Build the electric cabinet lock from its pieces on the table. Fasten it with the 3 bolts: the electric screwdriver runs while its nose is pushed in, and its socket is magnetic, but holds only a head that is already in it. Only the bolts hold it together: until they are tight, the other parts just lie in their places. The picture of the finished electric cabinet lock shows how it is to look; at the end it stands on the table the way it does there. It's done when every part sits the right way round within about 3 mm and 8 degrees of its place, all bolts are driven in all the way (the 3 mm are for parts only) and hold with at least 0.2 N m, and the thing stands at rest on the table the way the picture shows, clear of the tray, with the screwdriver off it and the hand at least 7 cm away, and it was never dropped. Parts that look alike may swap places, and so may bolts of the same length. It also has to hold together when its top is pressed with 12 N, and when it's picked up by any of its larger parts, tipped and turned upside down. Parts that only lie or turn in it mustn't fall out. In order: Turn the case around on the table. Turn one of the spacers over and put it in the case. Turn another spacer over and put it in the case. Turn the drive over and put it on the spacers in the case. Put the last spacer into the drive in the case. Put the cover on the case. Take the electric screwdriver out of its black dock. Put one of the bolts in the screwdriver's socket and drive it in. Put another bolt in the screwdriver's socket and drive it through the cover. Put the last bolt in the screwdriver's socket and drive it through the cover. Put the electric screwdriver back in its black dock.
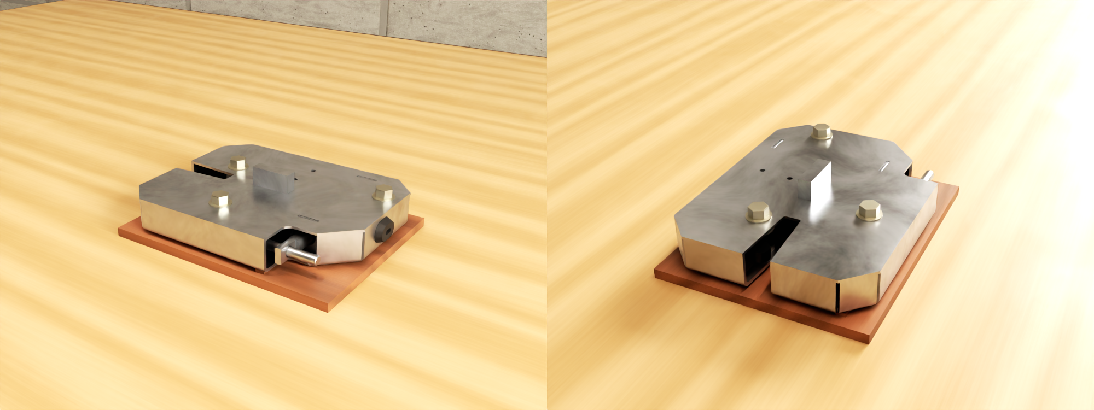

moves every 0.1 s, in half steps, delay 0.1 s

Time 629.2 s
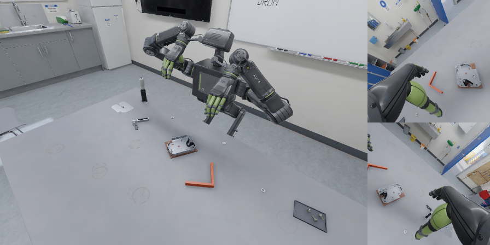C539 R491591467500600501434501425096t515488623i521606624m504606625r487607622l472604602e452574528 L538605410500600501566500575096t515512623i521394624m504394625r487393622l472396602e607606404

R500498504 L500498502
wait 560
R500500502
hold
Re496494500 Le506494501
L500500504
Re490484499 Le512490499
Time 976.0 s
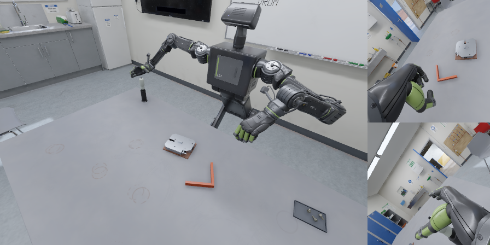C539 R422627551530493405405491471096t515488623i521603625m504607625r487607622l472604602e482580597 L565620373499600501597500526012t517472607i517433608m506457574r490460566l479461559e655600398

R500560498498496500500
R502534498
hold
hold
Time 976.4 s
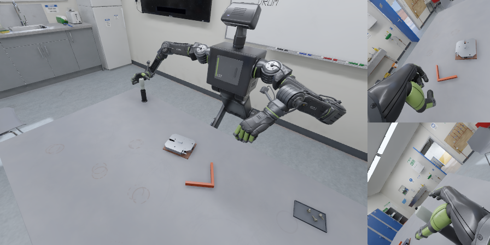C539 R422639551532492406406491468096t515488623i521603625m504607625r487607622l472604602e473591588 L565620373499600501597500526012t517472607i517433608m506457574r490460566l479461559e655600398

hold
hold
hold
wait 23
R505498486
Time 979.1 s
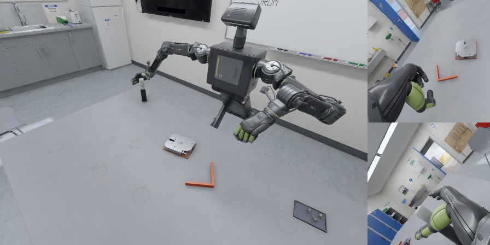C539 R422639551532492406406491469096t515488623i521603625m504607625r487607622l472604602e473591588 L565620373499600501597500526012t517472607i517433608m506457574r490460566l479461559e655600398

R511500467498500500500
R515498451
R518498444
R518496442
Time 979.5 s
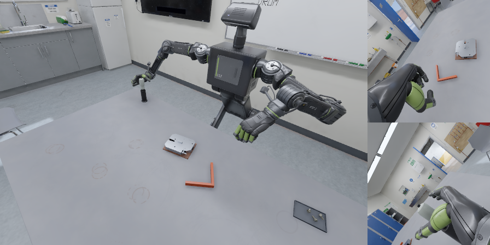C539 R424639543532491406406491469096t515488623i521603625m504607625r487607622l472604602e474590589 L565620373499600501597500526012t517472607i517433608m506457574r490460566l479461559e655600398

R520498440
R517498451
R511498469
R506498481498500500500
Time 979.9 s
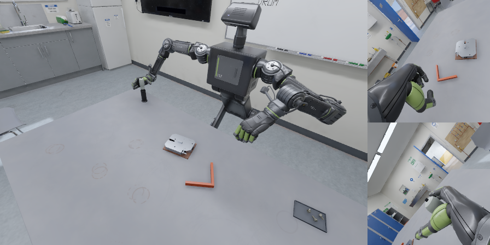C539 R428639532532491406405491469096t515488623i521603625m504607625r487607622l472604602e475588591 L565620373499600501597500526012t517472607i517433608m506457574r490460566l479461559e655600398

R507498487
R507500487
R508498485
R505498488
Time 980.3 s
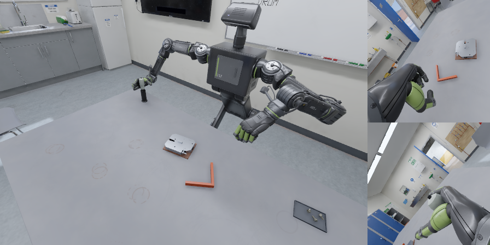C539 R429639529532490406405490469096t515488623i521603625m504607625r487607622l472604602e475588591 L565620373499600501597500526012t517472607i517433608m506457574r490460566l479461559e655600398

hold
hold
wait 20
Rt501505502i500491502m500497500
Rt508522504i500458496m500474498r501485502l500496502
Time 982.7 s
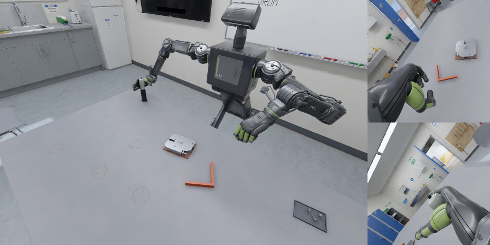C539 R429639528532490406406490469096t515488623i521603625m504607625r487607622l472604602e475587591 L565620373499600501597500526012t517472607i517433608m506457574r490460566l479461559e655600398

Rt513548498i500438470m501441475r501449491l502473507
Rt516564484i500452443m501441452r503432461l505440492
Rt510550481i500483444m502463445r503450438l506437462
Rt506532480i500501470m501490464r502481448l507463448
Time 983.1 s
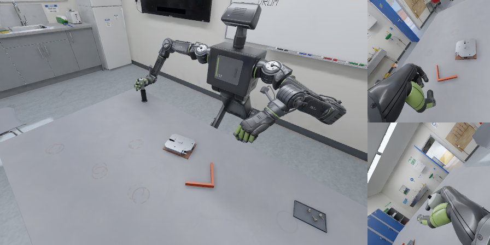C539 R429639528532490406406490469000t528532623i521540596m505550602r488556612l471573609e475587591 L565620373499600501597500526012t517472607i517433608m506457574r490460566l479461559e655600398

Rt501517486i500504484m500499487l502492461
Rt501513487i500503486m500500488r500502485l498503483
Rt500510490i500504484m500500487r500503484l499503487
Rt501510492i500505483m500500486r500504483l499503486
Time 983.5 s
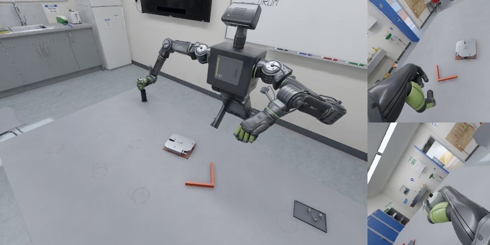C539 R429639527532490406405490469000t534559606i520539578m505540578r490535573l479534568e475588591 L565620373499600501597500526012t517472607i517433608m506457574r490460566l479461559e655600398

R502498500t500510494i500506482m500501484r500505482l500504484
Rm500502483r500506481l500505483
Rt501511493m500503482r500507481l499508481
Rt501511493i500506481m500503481r500508480l498508481
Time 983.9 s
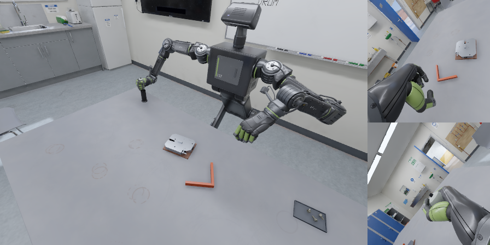C539 R429639527532490406406490469000t533560603i520538577m505539577r490534572l479534568e475588591 L565620373499600501597500526012t517472607i517433608m506457574r490460566l479461559e655600398

Rt501512493m500504480r500508479l498508480
R502498502502500500500t501512493i500506480l499507482
Rt501513493m500504479r500508479
Rt501514492i500506480r500508478l500507481
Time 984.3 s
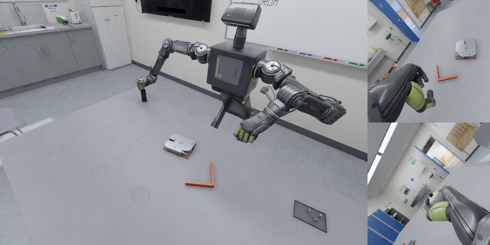C539 R429639527532490406406490469000t534561604i520538576m505538576r490534571l479533567e475588591 L565620373499600501597500526012t517472607i517433608m506457574r490460566l479461559e655600398

Rt500515491r500509479
Ri500506479m500504478r500508478l500507480
Rt501513491r500509479
Ri500505478m499504477r501509477l499507479
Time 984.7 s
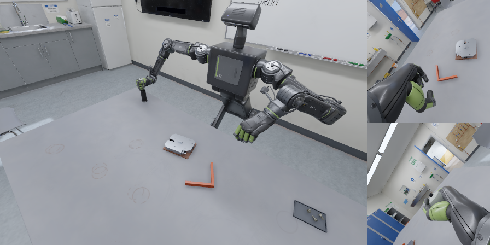C539 R429639527532490406406490468000t534561605i520537576m505537575r490533571l479533567e475588591 L565620373499600501597500526012t517472607i517433608m506457574r490460566l479461559e655600398

R502498502502500500500r501509477
Rm499504476
Ri500506478
Rm500505477r500510477l499508479
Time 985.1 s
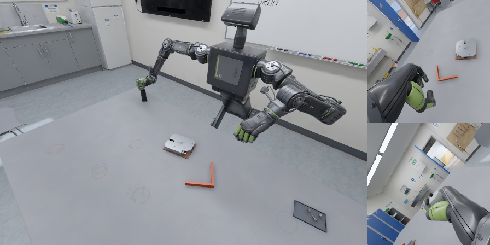C539 R429639527533489406406490468000t535561604i520536575m505536575r491532570l480531566e475588590 L565620373499600501597500526012t517472607i517433608m506457574r490460566l479461559e655600398

Rt499512492i500506478
Ri500506477m500505477
Rl499508479
hold
Rt499512493r501510477
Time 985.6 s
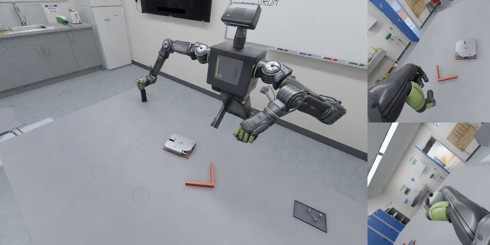C539 R429639527533489406406489468000t535561604i520536575m506536575r491532570l480531566e475588590 L565620373499600501597500526012t517472607i517433608m506457574r490460566l479461559e655600398

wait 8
Rm499505477
hold
hold
Rt499512493r500510476
hold
hold
hold
hold
Rt499512492
Ri499506477
hold
Rl499508479
hold
hold
Ri500506477
hold
hold
hold
Rl498508479
Rm500505477
hold
hold
hold
hold
hold
Rl499508479
hold
hold
hold
hold
hold
Rr501510476
hold
hold
hold
R502494504500500500500 L511502495500498500500t500499499i500502499
R501484506496500502500l498508479 L530514483500494500500t501496498i501504498m500500499r500499498l500500499
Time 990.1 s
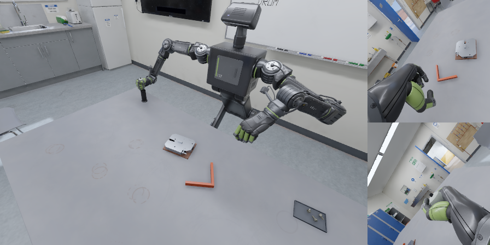C539 R429639527533489406406489468000t535561604i520536575m506536574r491531569l480531565e475588590 L565620373499600501597500526012t517472607i517433608m506457574r490460566l479461559e655600398

R502466504496502504500 L551528469500492500500t501493497i501507497m500500497r500500497l500500497
R504444502498502504500 L571538459500488502500t501493498i501506498r500500497
R506426499 L581544454500486502500t500502502i500498502m500500502r500500501l500500501
R506408499 L586548449500486502500m500500502l500500502
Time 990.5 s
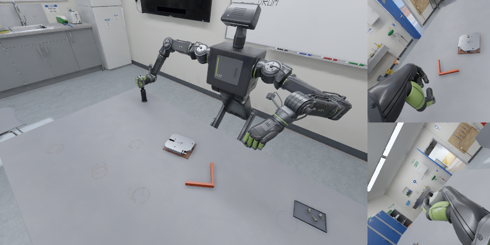C539 R429633528533486406406487469000t535561604i520536575m506536574r491531569l480530565e477585593 L575625367499600501595500532003t518466604i518439605m506457571r490460564l479461557e664597403

R509402495502498500500 L584546446500486500500m500500502
R516408482502494500500 L584542444498484500500m500500501r500500501l500500501
R526426460500488500500m499505476 L584540444498484500500t500501500
R539450438500484500500 L584542446500486500500
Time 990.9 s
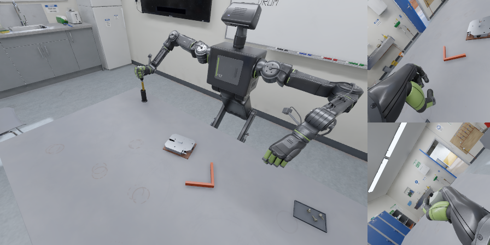C539 R431613526534487407406487467000t535561604i520536575m506536574r491531569l480530565e487576601 L593635356499600500591501542009t518470607i518435608m506457574r490460566l479461559e675586411

R548470423502480500500t499511493 L582544446500486500500
R555478415502480500500 L584546442498486500500
R557480415500480500500 L586548443498486500500
R557478417500478500500l499508480 L586548447500484500500
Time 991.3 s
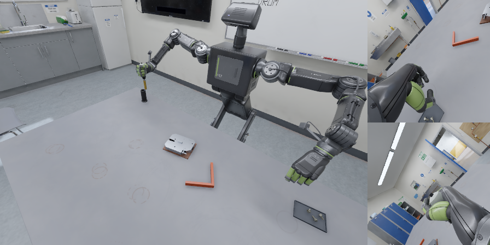C539 R442605511547486413412487455000t535561604i520536575m505535574r491531569l480530565e488575601 L612645344498600500586502552010t518471607i518435608m506457574r490460566l479461559e677581414

R555476417502478500500 L584546450500484500500
R551480415502480500500 L580546450498486500500
R551482411502480500500 L577550452498486500500
R553482411502480502500 L577558454500486500500
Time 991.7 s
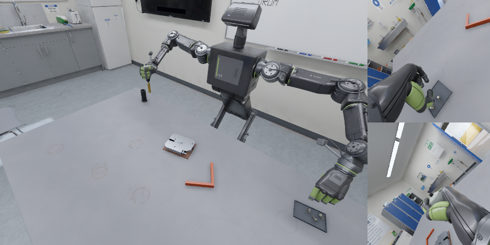C539 R455601493561486422420487441000t535561604i520536575m505535574r491531569l480530565e483578597 L631656332498600499579502561010t518471607i518435608m506457574r490460566l479461559e676585412

R555482413500480502500 L567562459500486500500
R555484415500480500500 L543562472498488500500
R555484417502480500500 L520556486498492500500
R553482419502480500500 L506542497
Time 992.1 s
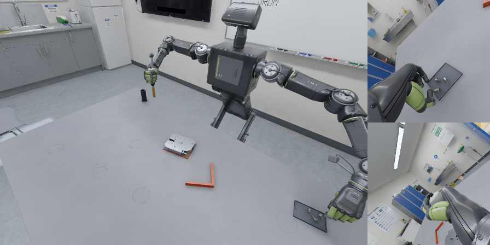C539 R468597473572486433431487429000t535561604i520536575m505535574r491531569l480530565e474585589 L645669324497600499572503569010t518471607i518435608m506457574r490460566l479461559e672595409

R555480417500480500500e457532433 L502528502
R555478417500480502500m500506477
R557480417502480502500 L500500500
R557482413502480500500t498511494e461522408
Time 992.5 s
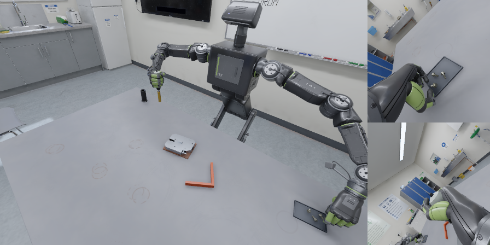C539 R481593456582486445443487419000t535561604i520536575m505535574r491531569l480530565e465593574 L646676323497600498571503570010t518471607i518435608m506457574r490460566l479461559e669599408

R559480414502480500500
R559478416502480502500
R557476417500480502500
R557480415500480502500
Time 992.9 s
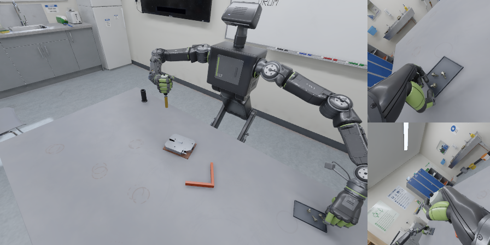C539 R494590437590486459457487411000t534561605i520535574m506535574r491531569l480530565e458597553 L646676323498600498571503570010t518471607i518435608m506457574r490460566l479461559e669600408

R557482415502480500500t499512493
R557482415502480500500 L500496504
R552482423500482502500t499512492
R542484440500486502500
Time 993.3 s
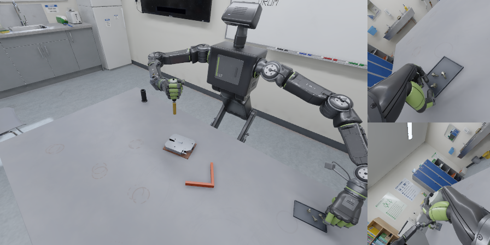C539 R508586418596486474472487405000t535561605i520535574m506535574r491530569l480530565e457595528 L646676323498600498571503570010t518471607i518435608m506457574r490460566l479461559e669600408

R526488462502492502500
R512492485
R502494500500500500500
R500498504500500500500
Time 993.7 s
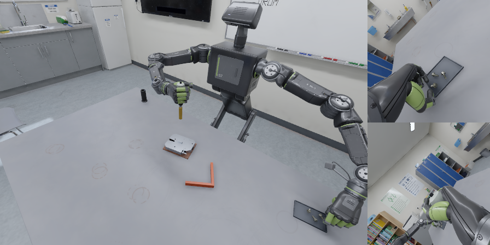C539 R515584409597486482480487403000t535561604i520535574m506535574r491530569l480530565e459593515 L646676323497600498571503570010t518471607i518435608m506457574r490460566l479461559e670599408

R500498504
Rt498512493m499506477 L500498502
R500496502500500502500
Rr500511477
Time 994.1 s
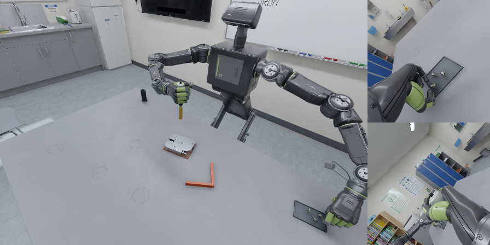C539 R514584409597486482480487403000t535561604i520535574m506535574r491530569l480530565e459593515 L646676323498600498571503570010t518471607i518435608m506457574r490460566l479461559e670599408

hold
hold
hold
hold
hold
R500498504500500502500t499512492
hold
hold
hold
Rm500506477
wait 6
Rr501511477
hold
hold
hold
hold
L498502502
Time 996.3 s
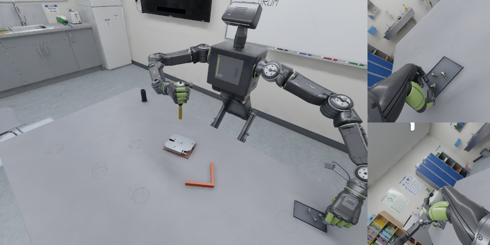C539 R514584409597487482480487403000t535561604i520535574m506535574r491530569l480530565e459593515 L646676323497600498571503570010t518471607i518435608m506457574r490460566l479461559e670599408

L494510501
Rm499506477 L492516503
L496516504
L498514504498500498500
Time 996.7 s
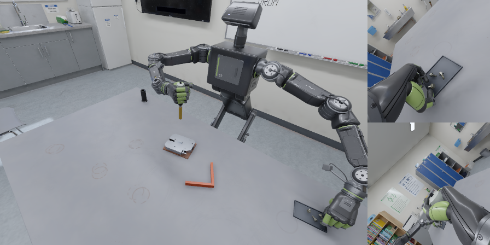C539 R514584409597487482480487403000t535561604i520535574m505535574r491530569l480530565e459593515 L644680323497600498571503570010t518471607i518435608m506457574r490460566l479461559e668601408

Rt498512493 L498512504
L500510504500500500500
L500508504
L500504504t500502501
